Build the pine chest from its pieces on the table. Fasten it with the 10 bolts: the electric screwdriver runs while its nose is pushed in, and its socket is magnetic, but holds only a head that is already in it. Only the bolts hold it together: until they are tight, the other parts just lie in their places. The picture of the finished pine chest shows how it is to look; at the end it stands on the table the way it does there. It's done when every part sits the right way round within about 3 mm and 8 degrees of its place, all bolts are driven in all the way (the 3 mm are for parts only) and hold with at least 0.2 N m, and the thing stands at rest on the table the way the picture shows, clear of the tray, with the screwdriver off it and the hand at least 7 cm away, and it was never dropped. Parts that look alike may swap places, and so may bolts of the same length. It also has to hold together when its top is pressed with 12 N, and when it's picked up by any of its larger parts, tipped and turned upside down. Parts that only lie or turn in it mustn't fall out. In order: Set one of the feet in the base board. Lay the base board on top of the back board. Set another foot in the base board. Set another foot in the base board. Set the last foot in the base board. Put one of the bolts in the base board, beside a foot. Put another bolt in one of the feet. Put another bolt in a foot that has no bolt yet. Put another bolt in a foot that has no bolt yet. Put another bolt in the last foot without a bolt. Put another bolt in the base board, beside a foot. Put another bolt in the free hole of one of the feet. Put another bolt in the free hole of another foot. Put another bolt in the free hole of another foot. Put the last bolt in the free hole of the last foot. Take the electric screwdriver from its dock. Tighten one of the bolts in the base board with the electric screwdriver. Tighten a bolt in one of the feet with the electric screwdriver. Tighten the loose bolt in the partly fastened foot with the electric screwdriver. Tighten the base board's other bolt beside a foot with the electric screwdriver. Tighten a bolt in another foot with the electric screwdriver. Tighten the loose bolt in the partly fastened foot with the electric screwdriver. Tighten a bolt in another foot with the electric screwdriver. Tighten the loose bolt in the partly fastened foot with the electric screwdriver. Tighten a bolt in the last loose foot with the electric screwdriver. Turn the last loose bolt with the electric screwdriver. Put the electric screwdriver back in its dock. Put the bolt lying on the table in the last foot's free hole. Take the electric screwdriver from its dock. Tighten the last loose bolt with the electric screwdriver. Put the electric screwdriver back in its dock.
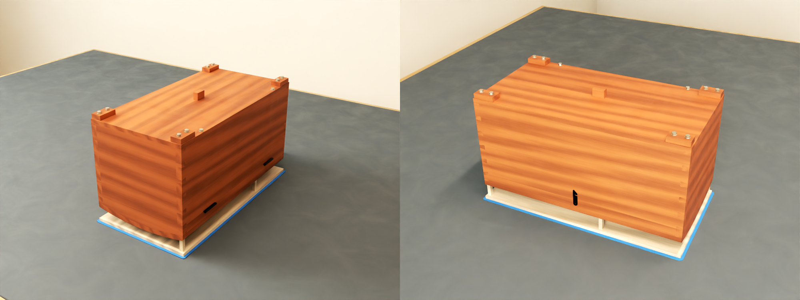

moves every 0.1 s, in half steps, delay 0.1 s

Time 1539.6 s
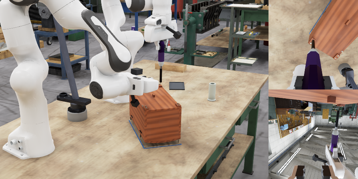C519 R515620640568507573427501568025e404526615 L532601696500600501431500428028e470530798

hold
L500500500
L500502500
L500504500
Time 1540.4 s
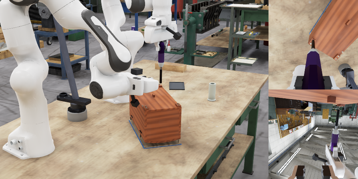C519 R515620640568507573427501568025e404526615 L532602696500600500431500428028e471530798

L499502501
hold
L500502500
hold
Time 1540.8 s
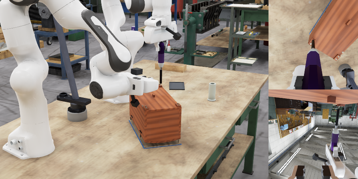C519 R515620640568507573427501568025e404526615 L532602696500600500431500428028e471530798

hold
hold
hold
hold
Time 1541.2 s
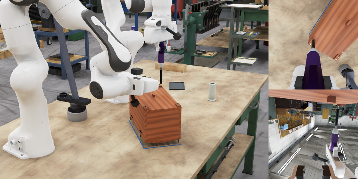C519 R515620640568507573427501568025e404526615 L532602696500600500431500428028e471530798

hold
hold
hold
hold
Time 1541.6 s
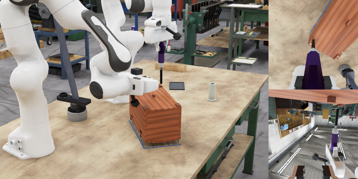C519 R515620640568507573427501568025e404526615 L532602696500600500431500428028e471530798

hold
hold
hold
hold
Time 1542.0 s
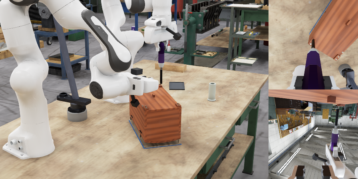C519 R515620640568507573427501568025e404526615 L532602696500600500431500428028e471530798

hold
hold
hold
hold
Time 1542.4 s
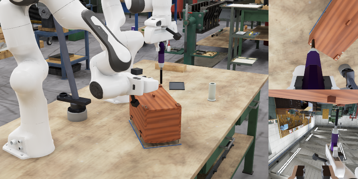C519 R515620640568507573427501568025e404526615 L532602696500600500431500428028e471530798

hold
hold
hold
hold
